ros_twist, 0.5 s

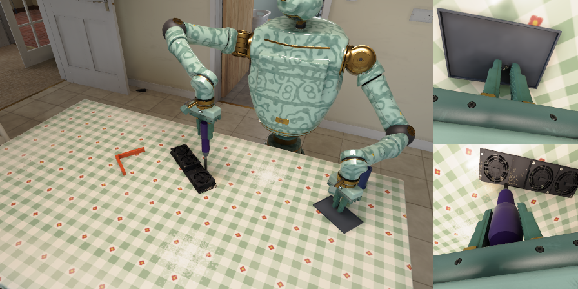R 478 -219 206, 1 0 -100, -22 -98 0, 37. L 444 299 18, -1 1 -100, -64 -77 0, 15. Base. Camera 1306 205 821, -74 -34 -58, -42 91 1

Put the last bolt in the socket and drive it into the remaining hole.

right_twist: {linear: {x: 0.000, y: 0.000, z: 0.000}, angular: {x: 0.00, y: 0.00, z: 0.00}}
right_gripper: {position: 0.027}
left_twist: {linear: {x: 0.000, y: 0.000, z: -0.004}, angular: {x: 0.00, y: 0.00, z: -0.01}}
left_gripper: {position: 0.015}
cmd_vel: {linear: {x: 0.000, y: 0.000}, angular: {z: 0.000}}
